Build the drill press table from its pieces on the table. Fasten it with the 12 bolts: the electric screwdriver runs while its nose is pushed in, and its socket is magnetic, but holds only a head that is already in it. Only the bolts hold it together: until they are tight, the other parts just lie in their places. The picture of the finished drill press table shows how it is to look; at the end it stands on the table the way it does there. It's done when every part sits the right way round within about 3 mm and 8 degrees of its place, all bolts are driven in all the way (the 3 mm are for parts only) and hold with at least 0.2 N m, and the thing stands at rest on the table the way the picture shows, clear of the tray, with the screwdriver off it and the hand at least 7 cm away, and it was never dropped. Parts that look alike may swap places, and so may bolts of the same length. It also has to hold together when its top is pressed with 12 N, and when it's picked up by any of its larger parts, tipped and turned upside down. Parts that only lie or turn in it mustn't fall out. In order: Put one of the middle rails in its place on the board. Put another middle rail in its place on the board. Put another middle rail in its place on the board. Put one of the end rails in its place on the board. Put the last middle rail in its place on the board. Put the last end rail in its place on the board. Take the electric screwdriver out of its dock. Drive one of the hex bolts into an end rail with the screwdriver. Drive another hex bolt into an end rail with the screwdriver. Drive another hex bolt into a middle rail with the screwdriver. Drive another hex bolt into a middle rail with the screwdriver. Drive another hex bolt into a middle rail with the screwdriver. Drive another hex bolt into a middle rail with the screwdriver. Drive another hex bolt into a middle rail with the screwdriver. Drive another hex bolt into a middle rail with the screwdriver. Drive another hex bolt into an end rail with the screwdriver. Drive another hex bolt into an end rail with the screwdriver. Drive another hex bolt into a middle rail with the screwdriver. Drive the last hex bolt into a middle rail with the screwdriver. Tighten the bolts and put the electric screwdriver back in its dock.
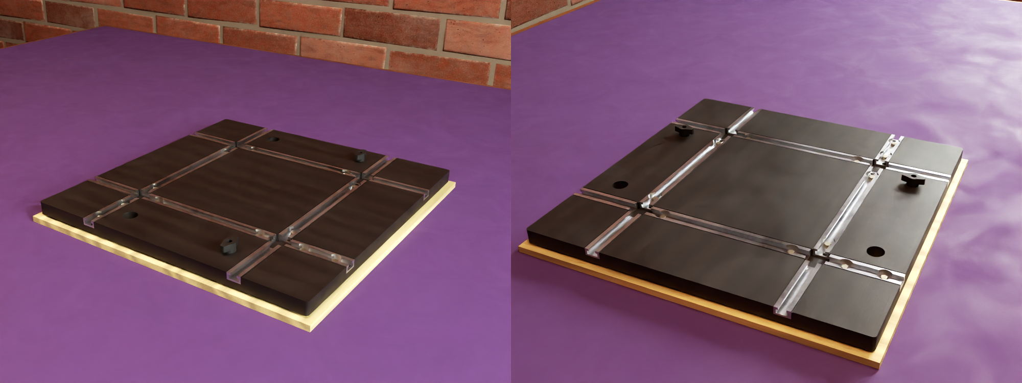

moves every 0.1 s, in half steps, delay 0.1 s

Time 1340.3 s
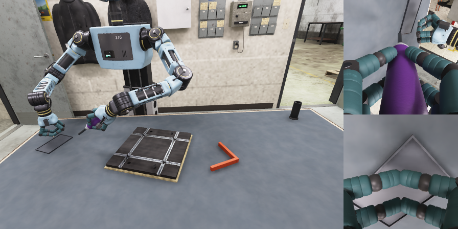C527 R338628455497600504589501546000t519494608i519505607m481505607r481495607e319563526 L405599431421553532442419490008t519512629i519488629m481490629r481511629e508561462

R499496514500428500500 L415562544546482524500i502518491m502517491r502483492
R499496514500430500500 L420554538539486518500i502519491m502517491r502483492
R499496512500436500500 L434542533528492514500i502519491m502518491r502484492
R499498512502444500500 L447530528518494510500i502519491m502517491r502484492
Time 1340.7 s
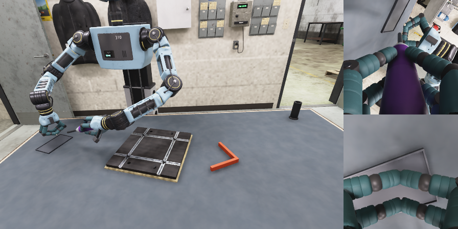C527 R338628457495600503563501578000t519494608i519505607m481505607r481495607e316560528 L390610438412531535456419461008t519512629i519488629m481490629r481511629e496572468

R502498509500458500500 L463520521511498506500i502519491m502517491r502483492
R503498507500470500500 L477510514i502518491m502518491r502483492
R503498505500482500500 L488504508502500500500i502519491m502518491r502483492
Li502519491m502518491r502483492
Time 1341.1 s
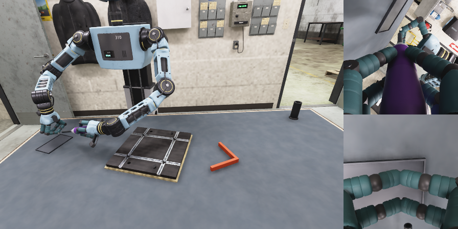C527 R337628459495600501539501592000t519494608i519505607m481505607r481495607e315559529 L383614441410524536460421453008t519512629i519488629m481490629r481511629e488575470

R502498502 Li502519491m502518491r502483492
Li502519491m502518491r502483492
Li502519491m502518491r502483492
Li502519491m502518491r502483492
Li502519491m502518491r502483492
Li502519491m502518491r502483492
Li502519491m502518491r502483492
Li502518491m502518491r502483492
Li502518491m502518491r502483492
Li502519491m502518491r502483492
Li502519491m502518491r502483492
Li502519491m502518491r502483492
